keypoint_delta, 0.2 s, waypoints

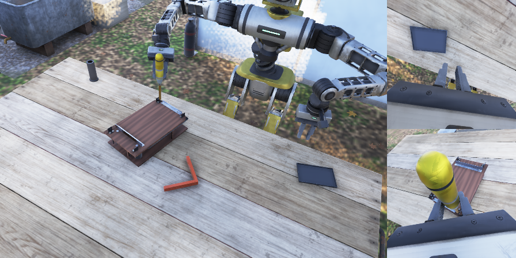R -107 703 1038, -3 61 -79, -100 -1 2, 33. L 457 743 750, 0 100 -1, -96 0 28, 20. Base. Camera 921, 4 70 71, 100 -6 0

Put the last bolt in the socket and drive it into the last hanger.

R500501500490500500509500500 L501500500499499500499499500 B500500500
